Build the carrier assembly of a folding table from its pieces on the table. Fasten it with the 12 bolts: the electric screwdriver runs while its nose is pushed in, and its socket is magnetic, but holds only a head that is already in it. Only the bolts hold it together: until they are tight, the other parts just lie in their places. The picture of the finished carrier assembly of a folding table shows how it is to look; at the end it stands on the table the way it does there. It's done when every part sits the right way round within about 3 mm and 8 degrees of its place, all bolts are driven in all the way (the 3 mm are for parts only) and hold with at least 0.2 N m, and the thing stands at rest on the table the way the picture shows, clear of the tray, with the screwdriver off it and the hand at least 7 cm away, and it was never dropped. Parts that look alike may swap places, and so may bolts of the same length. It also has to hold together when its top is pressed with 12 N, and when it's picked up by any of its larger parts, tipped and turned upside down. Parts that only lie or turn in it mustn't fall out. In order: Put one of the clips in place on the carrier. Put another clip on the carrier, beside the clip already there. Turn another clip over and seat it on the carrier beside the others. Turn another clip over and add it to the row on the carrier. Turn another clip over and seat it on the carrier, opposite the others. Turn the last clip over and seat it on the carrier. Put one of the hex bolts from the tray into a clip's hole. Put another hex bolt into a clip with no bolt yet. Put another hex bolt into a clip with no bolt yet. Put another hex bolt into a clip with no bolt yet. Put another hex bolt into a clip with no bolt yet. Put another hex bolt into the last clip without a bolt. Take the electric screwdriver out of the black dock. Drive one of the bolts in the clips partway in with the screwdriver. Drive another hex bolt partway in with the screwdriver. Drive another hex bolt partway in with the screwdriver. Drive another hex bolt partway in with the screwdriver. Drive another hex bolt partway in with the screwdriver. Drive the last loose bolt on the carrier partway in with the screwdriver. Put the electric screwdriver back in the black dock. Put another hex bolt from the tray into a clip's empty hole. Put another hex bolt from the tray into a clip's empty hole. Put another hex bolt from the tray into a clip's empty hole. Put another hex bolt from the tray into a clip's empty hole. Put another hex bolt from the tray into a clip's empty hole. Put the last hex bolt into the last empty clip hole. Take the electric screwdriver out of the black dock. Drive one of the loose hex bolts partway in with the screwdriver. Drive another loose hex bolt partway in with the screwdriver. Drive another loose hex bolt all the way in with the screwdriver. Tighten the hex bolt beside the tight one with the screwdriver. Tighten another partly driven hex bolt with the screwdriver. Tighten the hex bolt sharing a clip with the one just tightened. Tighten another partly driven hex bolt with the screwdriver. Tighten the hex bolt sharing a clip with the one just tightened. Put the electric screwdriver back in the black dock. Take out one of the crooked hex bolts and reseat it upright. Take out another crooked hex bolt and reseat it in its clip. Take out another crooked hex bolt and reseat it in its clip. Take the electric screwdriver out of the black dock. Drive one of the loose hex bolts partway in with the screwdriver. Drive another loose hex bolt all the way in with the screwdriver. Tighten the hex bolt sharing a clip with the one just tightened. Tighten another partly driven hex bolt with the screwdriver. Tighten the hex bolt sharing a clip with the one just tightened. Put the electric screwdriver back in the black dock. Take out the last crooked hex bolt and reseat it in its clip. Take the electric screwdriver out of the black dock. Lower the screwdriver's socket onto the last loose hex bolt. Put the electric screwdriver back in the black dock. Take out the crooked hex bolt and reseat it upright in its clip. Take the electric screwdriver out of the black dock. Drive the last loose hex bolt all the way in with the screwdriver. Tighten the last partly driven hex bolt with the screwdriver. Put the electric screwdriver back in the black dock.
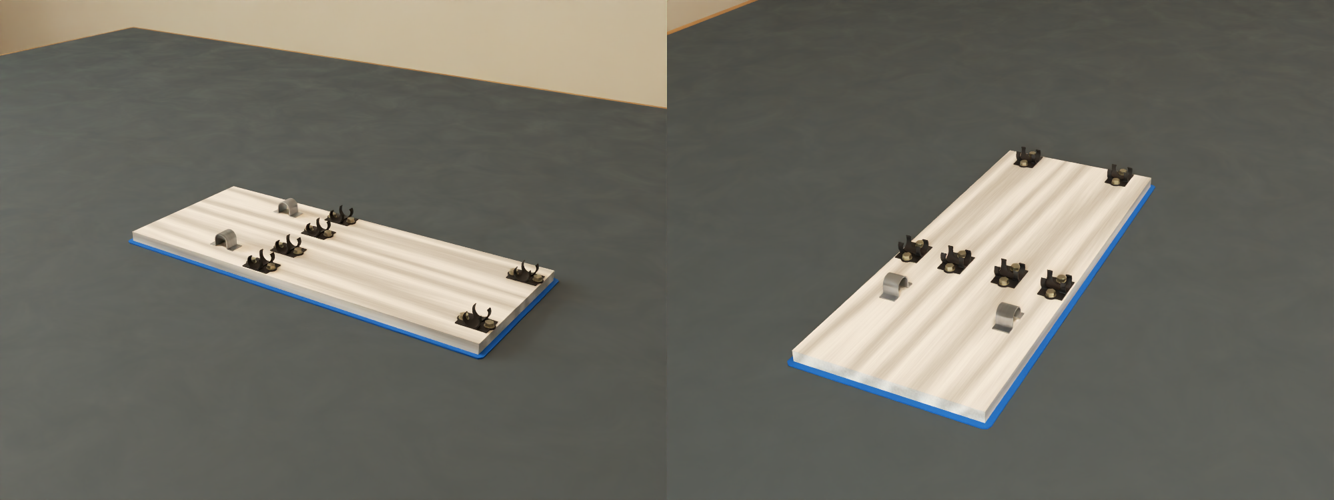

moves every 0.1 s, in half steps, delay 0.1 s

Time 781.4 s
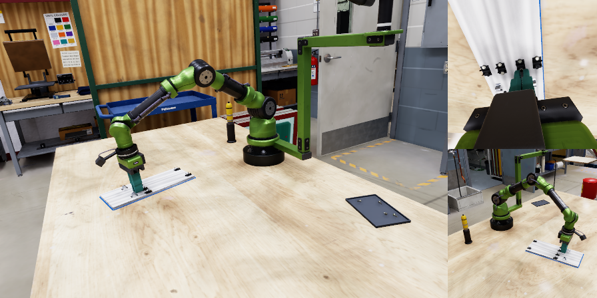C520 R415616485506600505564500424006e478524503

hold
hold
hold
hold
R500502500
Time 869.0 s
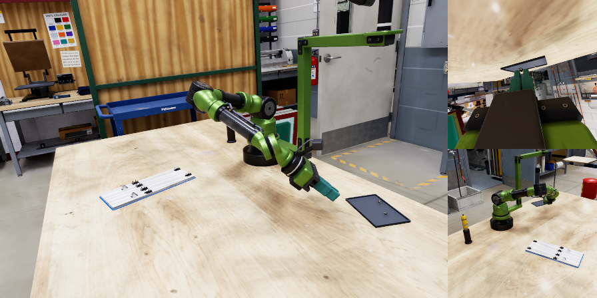C520 R561607435569570479529499596006e476531499

R410502488518584532500
R409500487520582528500
R409498490520580525500
R408498492524576520500
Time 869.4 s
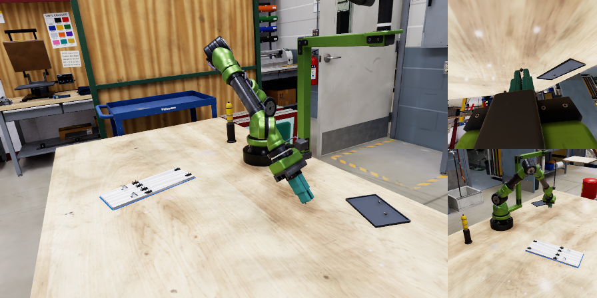C520 R542608433533585460579499561006e500504506

R409498497526572516500
R408498500525568511500e588476498
R407498501526566508500
R406498504525562504500e547502483
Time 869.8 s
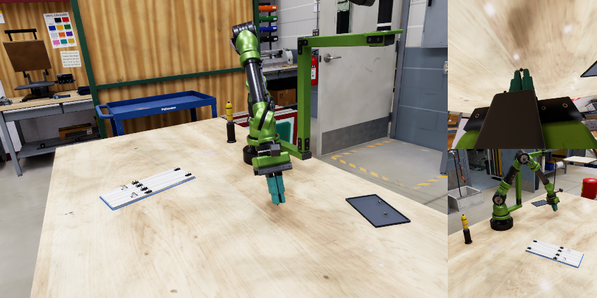C520 R522607433506594467599499514006e518498507

R405502509524558502500
R407502515522554499500
R405502519520550498500
R406502524519546496500e488516479
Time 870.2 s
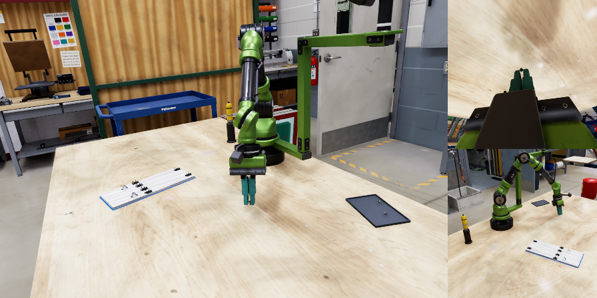C520 R502607436496598483596499474006e519500503

R408502527516542495500
R411502527514536495500e485518479
R411500530513534493500e486520478
R412500532511530495500
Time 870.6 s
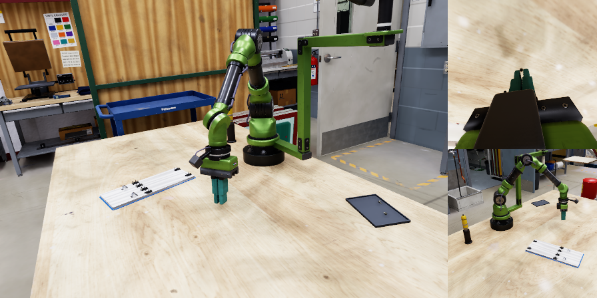C520 R482608442497600495585500447006e516504498

R411498534509526496500
R411498537506522495500
R413500540506520495500
R416500544505518496500
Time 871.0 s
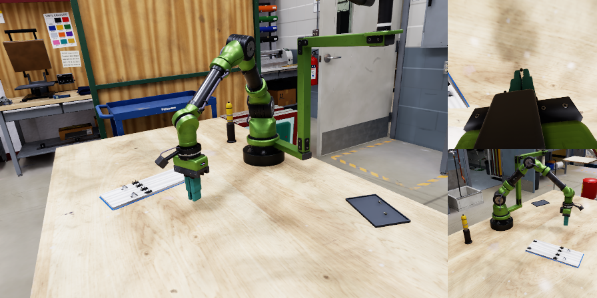C520 R463607450501600501574500433006e508508496

R417500545505514496500
R415500547503512498500
R415500547503510498500
R415498547502508499500
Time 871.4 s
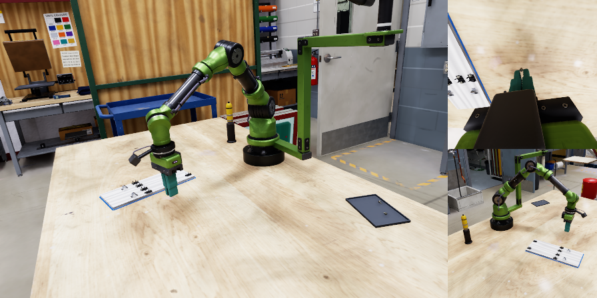C520 R445607460504600504567500426006e498512497

R416498548502508499500
R425498547502506499500
R438500540502504499500
R456506527
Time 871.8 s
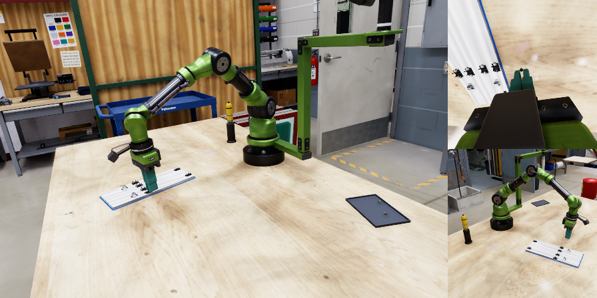C520 R429607469505600505564500423006e489516499

R475514516
R489518505
R497516500
R500510500
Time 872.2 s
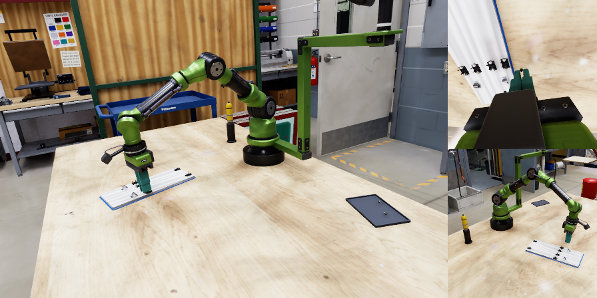C520 R426610471505600505564500423006e486519499

hold
hold
R500500500499502498500
hold
